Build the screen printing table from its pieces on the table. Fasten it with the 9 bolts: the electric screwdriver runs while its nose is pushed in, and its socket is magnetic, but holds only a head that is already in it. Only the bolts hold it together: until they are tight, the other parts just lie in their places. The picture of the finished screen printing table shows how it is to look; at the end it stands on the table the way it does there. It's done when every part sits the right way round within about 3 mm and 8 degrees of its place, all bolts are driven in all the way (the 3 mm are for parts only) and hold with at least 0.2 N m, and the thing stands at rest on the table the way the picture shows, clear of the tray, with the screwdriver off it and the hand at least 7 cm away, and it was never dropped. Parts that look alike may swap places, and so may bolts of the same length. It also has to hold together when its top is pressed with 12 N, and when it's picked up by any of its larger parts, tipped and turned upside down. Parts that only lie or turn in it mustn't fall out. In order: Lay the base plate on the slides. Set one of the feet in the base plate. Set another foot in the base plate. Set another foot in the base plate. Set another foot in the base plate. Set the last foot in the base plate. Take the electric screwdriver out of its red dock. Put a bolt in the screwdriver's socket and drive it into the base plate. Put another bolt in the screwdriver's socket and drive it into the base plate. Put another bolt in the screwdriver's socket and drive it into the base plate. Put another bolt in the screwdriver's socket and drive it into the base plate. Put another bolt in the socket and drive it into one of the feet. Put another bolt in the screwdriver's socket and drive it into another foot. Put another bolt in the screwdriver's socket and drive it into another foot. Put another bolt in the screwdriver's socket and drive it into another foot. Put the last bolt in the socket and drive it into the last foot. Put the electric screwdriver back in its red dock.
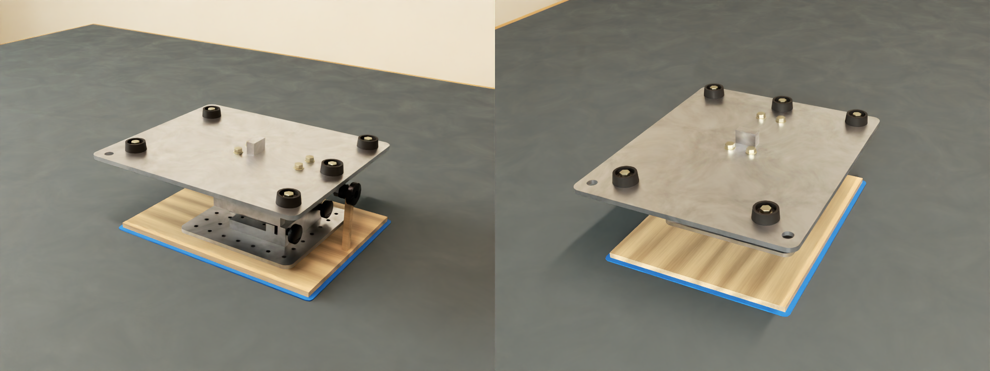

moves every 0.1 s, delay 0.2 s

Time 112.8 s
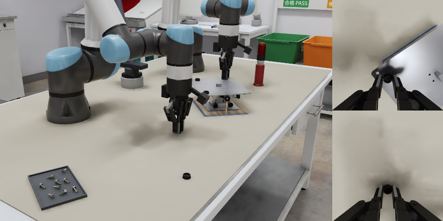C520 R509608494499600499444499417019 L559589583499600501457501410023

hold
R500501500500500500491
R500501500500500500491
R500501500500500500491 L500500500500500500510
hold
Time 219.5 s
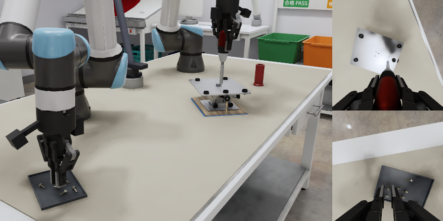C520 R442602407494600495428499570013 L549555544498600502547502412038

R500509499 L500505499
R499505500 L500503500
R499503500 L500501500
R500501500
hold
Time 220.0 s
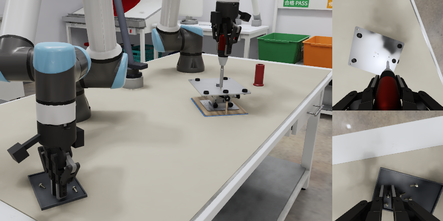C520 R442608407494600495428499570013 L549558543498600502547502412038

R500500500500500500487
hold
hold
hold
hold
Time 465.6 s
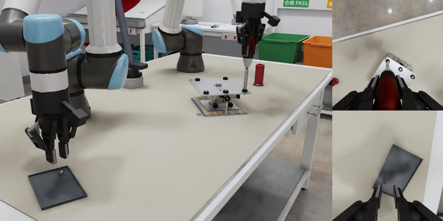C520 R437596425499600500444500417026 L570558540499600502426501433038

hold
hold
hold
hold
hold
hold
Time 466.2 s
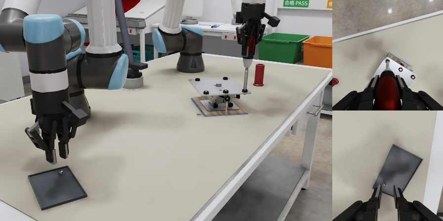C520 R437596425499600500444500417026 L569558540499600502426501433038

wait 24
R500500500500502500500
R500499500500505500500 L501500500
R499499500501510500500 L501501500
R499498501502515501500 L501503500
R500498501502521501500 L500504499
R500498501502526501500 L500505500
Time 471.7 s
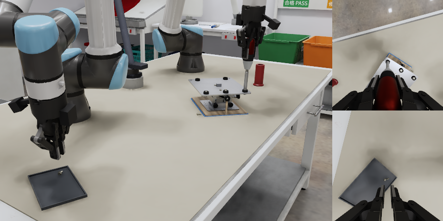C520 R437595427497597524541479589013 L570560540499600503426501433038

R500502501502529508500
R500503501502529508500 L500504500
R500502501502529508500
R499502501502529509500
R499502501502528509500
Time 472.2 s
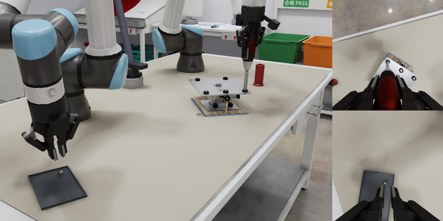C520 R436596428497596529584487553013 L570560540499600503426501433038

R499502501501525508500
R499502500501521507500
R500501500501516506500
R500501501501511504500
R500500501500506502500
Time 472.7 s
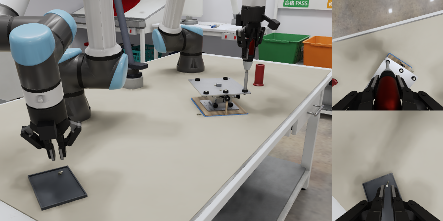C520 R436597428496595532599499513013 L570560540499600503427501432038

hold
hold
hold
hold
hold
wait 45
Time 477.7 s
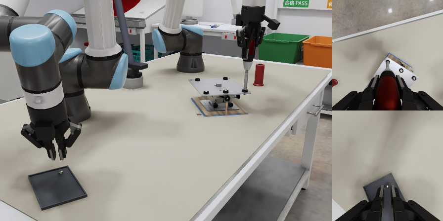C520 R436597429496595532600501508013 L570560540499600503426501433038

hold
hold
hold
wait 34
R500502501
R500505502499500500500
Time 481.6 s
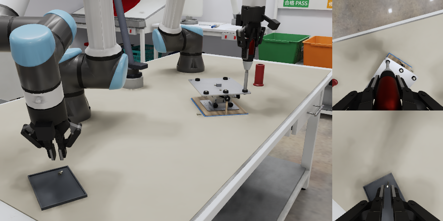C520 R436597429496595532600501508013 L570560540499600503426501433038

R500509503497499500500
R499511504496499500500
R499513506496499499500
R499514505496499499500
R500513504497499500500
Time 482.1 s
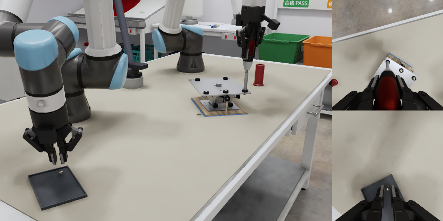C520 R436602431497596528600501509013 L570560540499600503426501433038

R500511503498500500500
R500508502498500500500
R500506502
hold
R500502500
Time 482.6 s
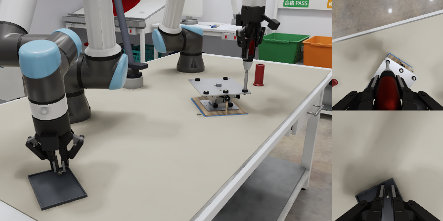C520 R436607432497597524600501509013 L570560540499600503426501433038

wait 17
R500501500
hold
hold
hold
R500500500
hold
R500500500500500500487
hold
hold
hold
hold
hold
hold
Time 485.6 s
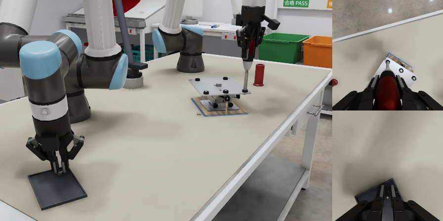C520 R436607432497597524600501510003 L570560540499600503426501433038

hold
hold
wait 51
R500498500 L500502500
R501495500 L500499500
R501490500501499500500 L500493500
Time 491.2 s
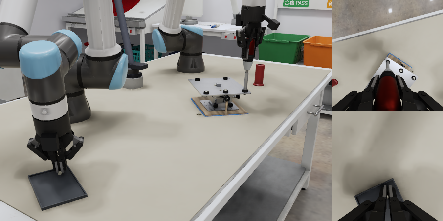C520 R436607432497597524600501510003 L570560540499600503426501433038

R502486502501498499500 L499487500
R506483506502494498500 L495479498
R511483511503490496500 L489478494
R517486516506484494500 L480481490
R521490521507480492500 L471485486
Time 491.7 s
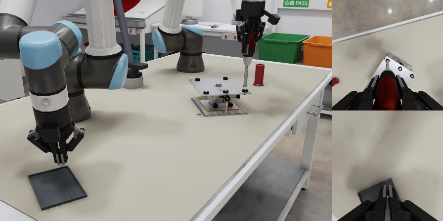C520 R438601434497597526599499516003 L568554539499600502426501433038

R524493524508477490500 L461490482
R527494526509474488500 L454494480
R528495527509474487500 L450497478
R527496528509474486500 L449500476
R527496528509475485500 L451502476
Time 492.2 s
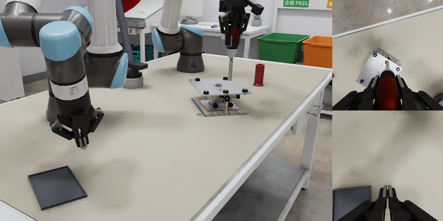C520 R450596446500592538582478553003 L549548530500600503426502433038

R528497529508475484500 L451504477499500501500
R529497529508475483500 L456504479
R529496529508476483500 L464503482
R528496529508476482500 L474502487
R528497529508477481500 L483502493
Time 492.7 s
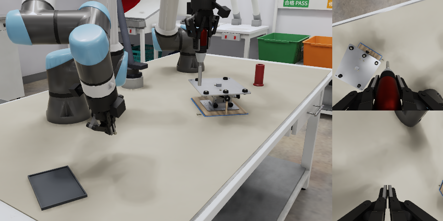C520 R466594461503585552540451578003 L523550518500600502426502433038

R529498529508478480500 L492501497
R529498528507478479500
R529499528506479478500
R528500528506480478500
R528500529507480477500 L500499500
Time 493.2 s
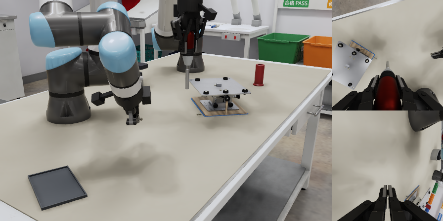C520 R481592477507576565485436576003 L517551515500600502426501433038

R528499530507480476500
R528499529506482476500
R528500528506483476500
R528500528506483475500
R527499528506484474500
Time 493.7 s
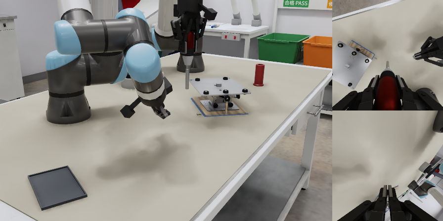C520 R496592493510564576435447554003 L517551515500600502426501433038

R527499527505485474500
R526501526505486474500
R523501523504488477500
R519501519504491480500
R514501514503494485500
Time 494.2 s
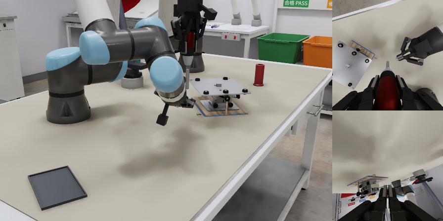C520 R510592507513551585405481525003 L517551515500600502426501433038

R509501509502496490500
R505501504501498495500
hold
hold
hold
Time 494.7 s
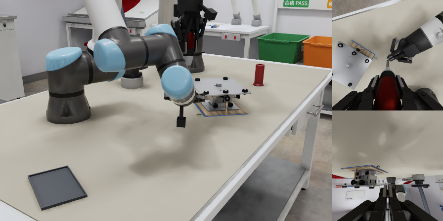C520 R516592513514545588401499516003 L517551515499600502426501433038

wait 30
L500500499
L500502499
L500505500
L500506500
L501507500
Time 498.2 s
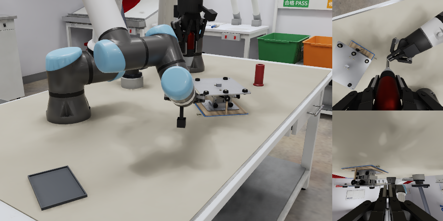C520 R516592513514545588401499516003 L517552515499600502426501433038

L501508500
L500507499
R500499500 L500505499
L500502500
hold
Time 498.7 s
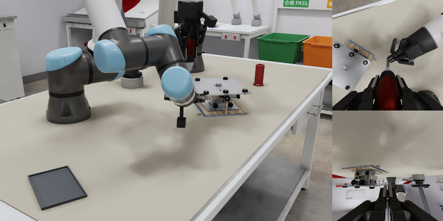C520 R516592513514545588401499516003 L517556515499600502426501433038

L500500500
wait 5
L500500500500499500500
L500500500500496500500
L500501501500493500500
L500500501500489500500
L500500501500485500500
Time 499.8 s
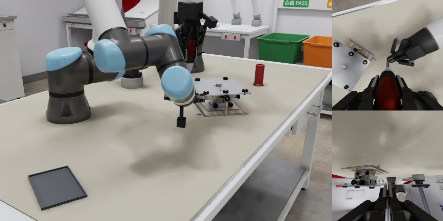C520 R516592513514545588401499516003 L517557515499600502430501429038

L500500501500482500500
L500500501500481500500
L500500500500480500500
L500500500500480500500
L500500500500480500500
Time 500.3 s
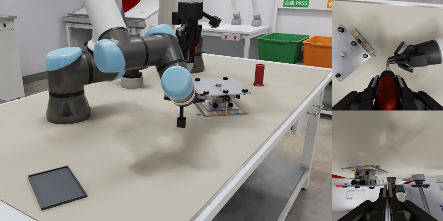C520 R516592513514545588401499516003 L517557515499600502457501410038

L500500500500480500500
L500500500500480500500
L500499500499480500500
L500499501499480500500
L500499500500480500500
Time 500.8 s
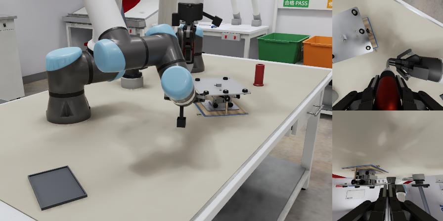C520 R516592513514545588401499516003 L517557516499600501494501400038

L500500500500479500500
L500501500500480500500
L500500500500481500500
L500500500500483500500
L500500500500486500500
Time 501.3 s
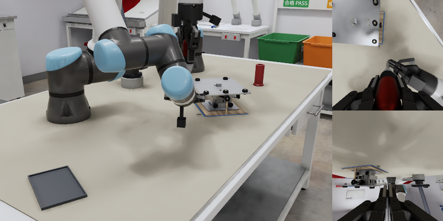C520 R516592513514545588401499516003 L517557516499600501534502406038

L500500500500490500500
L500500500500493500500
hold
hold
hold
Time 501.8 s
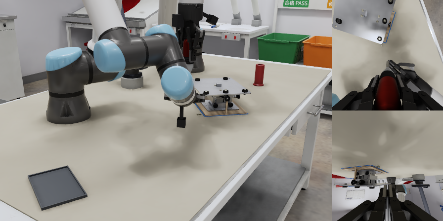C520 R516592513514545588401499516003 L517557516499600501547502412038

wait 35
R500500500500500500514
R500500500500500500508
L500500500
hold
L500498500
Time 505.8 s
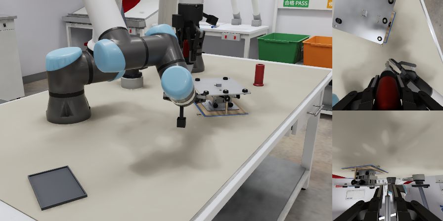C520 R516592513514545588401499516014 L517558516499600501547502412038

R500499497 L500497500
R500497495500500499500 L500495500
R500496493498499497500 L501491502
R500495493496498494500 L503488504
R500495495494497490500 L507487510
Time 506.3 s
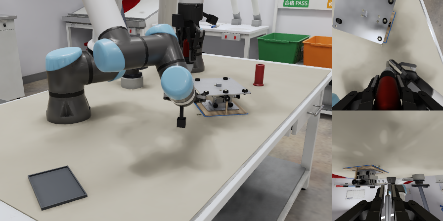C520 R516591511515545588401500516014 L517557516499600501547502412038

R500496498491495485500 L511488518
R502498503488493481500 L515490526
R503500508486491478500 L519493533
R503501510484490477500 L524495539
R503501510483490477500 L526495542
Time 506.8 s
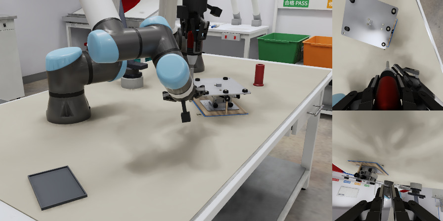C520 R517590510520554582404528505014 L523551525499600501547501412038

R503502510482489477500 L528496544
R502502510481488478500 L528498544
R502502510481487479500 L528500543
R503502510480486480500 L528502543
R503503510480486481500 L528502543
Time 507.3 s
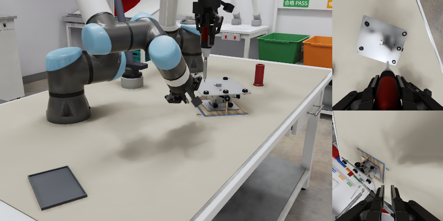C520 R518591516529568567426561471014 L537550548498600500547501412038

R502504510480486482500 L528502542
R502504510479485483500 L528503541
R503504510479484484500 L527503540
R504504510479484486500 L523503535
R503505510478484487500 L518502528
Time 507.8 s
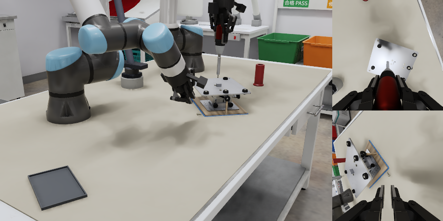C520 R520593521538579549462561431014 L552552571498600500547501412038

R503506510478483488500 L512501519
R503506510478482488500 L508500511
R503506509477482490500 L504500505
R503507509478483491500
R503506509481485493500
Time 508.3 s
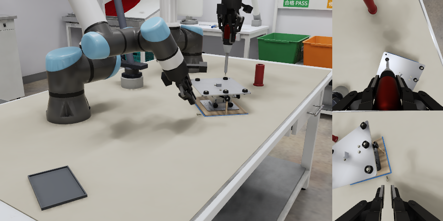C520 R522596526544585529502531405014 L560554582498600501547501412038

R502506508484488495500
R502504505489491496500
R501503503493495497500
R500501501497498499500
hold
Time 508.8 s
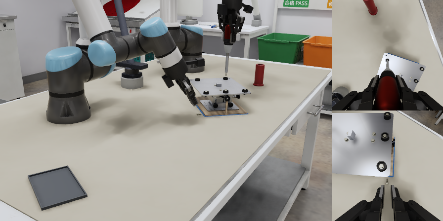C520 R523598530548587514526501403014 L560554582499600501547502412038

R500500500
hold
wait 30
L500500500
L500502500
L500504500
